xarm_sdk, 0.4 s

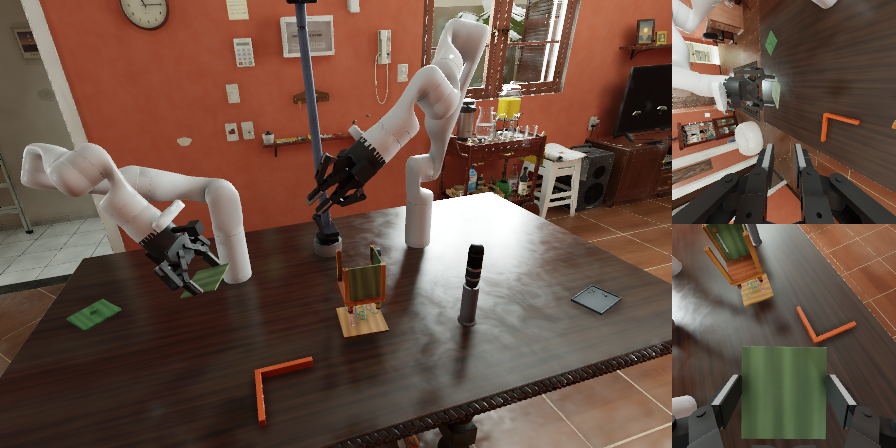R 409 -373 232, 10 55 -83, 91 -38 -14, 85. L 454 -109 388, -1 -79 -62, 0 62 -79, 22. Camera 1140 -254 665, -87 22 -43, 27 96 -5
right.set_servo_cartesian([409.1, -373.0, 232.2, -170.1, -33.0, 61.8])
right.set_gripper_position(846)
left.set_servo_cartesian([453.6, -109.0, 387.7, -128.0, -0.4, 179.8])
left.set_gripper_position(216)

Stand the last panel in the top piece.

right.set_servo_cartesian([429.4, -289.7, 279.8, -171.9, -42.2, 73.3])
right.set_gripper_position(790)
left.set_servo_cartesian([454.1, -114.7, 382.7, -127.8, -0.2, 180.2])
